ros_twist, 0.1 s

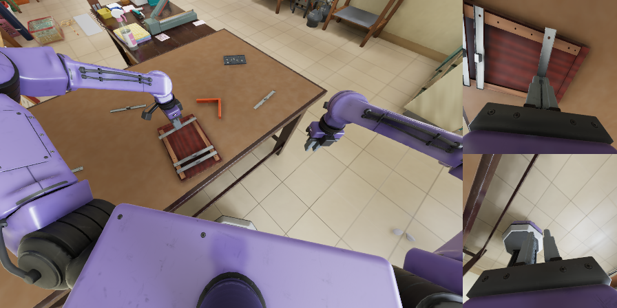R 479 -231 112, 0 0 -100, 16 -99 0, 19. L 504 330 83, 0 1 -100, 65 76 1, 7. Base. Camera 114 13 629, 47 9 -88, 19 -98 0

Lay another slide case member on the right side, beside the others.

right_twist: {linear: {x: 0.000, y: 0.000, z: 0.000}, angular: {x: 0.00, y: 0.00, z: 0.00}}
right_gripper: {position: 0.019}
left_twist: {linear: {x: -0.154, y: -0.138, z: -0.042}, angular: {x: -0.01, y: 0.06, z: -0.29}}
left_gripper: {position: 0.000}
cmd_vel: {linear: {x: 0.000, y: 0.000}, angular: {z: 0.00}}
